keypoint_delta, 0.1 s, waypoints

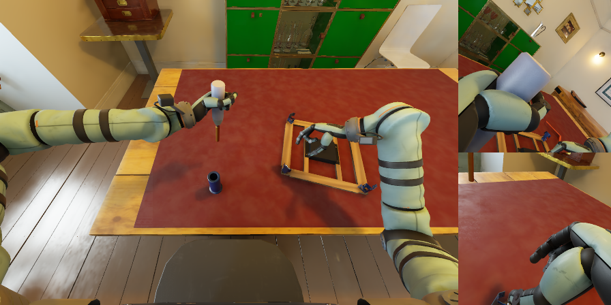R 238 395 276, -44 86 -25, -50 0 87, 24, tips 13 14 104, 13 65 105, 5 36 62. L 23 251 303, 97 1 -24, -24 -1 -97, 0, tips 29 -55 86, 16 -30 60, 5 -28 59. Base. Head 0 46. Camera 540, 0 84 55, 100 0 0

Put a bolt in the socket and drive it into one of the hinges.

R500500500498500503502500496t500500500i500500500m500500500 L500500500499499499499499499t497492495i502493483m500488491 B500501500 E499500
